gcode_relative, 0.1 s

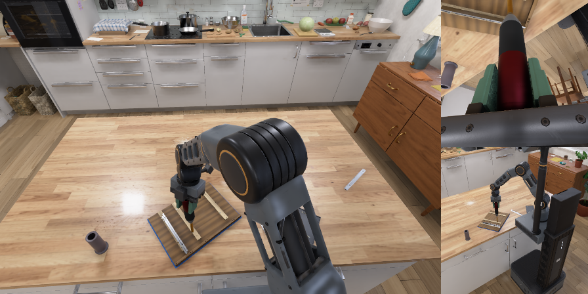R 414 244 216, -23 14 -96, -51 -86 0, 35. Base. Camera 23 161 829, 73 -5 -68, -7 -100 0

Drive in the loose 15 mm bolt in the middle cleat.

G91 G1 X-0.5 Y0.0 Z3.7 A0.0 B-0.1 C-0.3 S0.0
